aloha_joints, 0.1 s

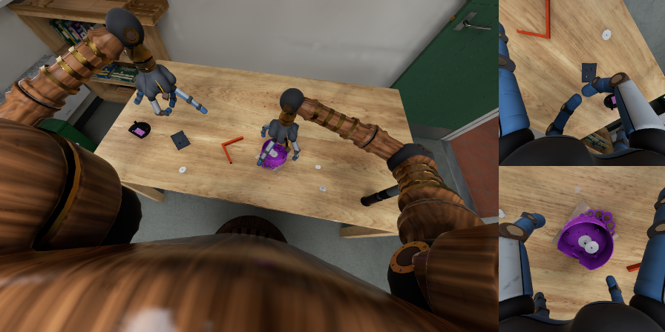R joints 36 61 -92 114 62 -99 18, 558 -47 118, -1 0 -100, 54 84 0, 176, tips 0 -98 179, 146 0 158, 0 97 179, -146 0 158. L joints 78 77 -81 122 84 -105 42, 536 425 297, -1 0 -100, -100 0 1, 7, tips 0 13 163, 146 0 157, 0 -14 162, -144 0 160. Torso joints 358. Base. Camera 97 14 820, 42 8 -90, 18 -98 0
[1.366, 1.343, -1.406, 2.136, 1.464, -1.831, 0.742, 0.04, 0.000, 0.013, 0.163, 0.146, 0.000, 0.157, 0.000, -0.014, 0.162, -0.144, 0.000, 0.160, 0.631, 1.061, -1.613, 1.983, 1.084, -1.735, 0.319, 0.90, 0.000, -0.098, 0.179, 0.146, 0.000, 0.158, 0.000, 0.097, 0.179, -0.146, 0.000, 0.158, 0.358, 0.000, 0.000, 0.000]

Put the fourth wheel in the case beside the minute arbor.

[1.366, 1.344, -1.406, 2.137, 1.464, -1.831, 0.742, 0.04, 0.000, 0.013, 0.162, 0.146, 0.000, 0.157, 0.000, -0.013, 0.162, -0.146, 0.000, 0.157, 0.699, 1.070, -1.637, 2.035, 1.103, -1.731, 0.494, 0.83, 0.000, -0.093, 0.179, 0.146, 0.000, 0.158, 0.000, 0.086, 0.179, -0.146, 0.000, 0.158, 0.358, 0.000, 0.000, 0.000]
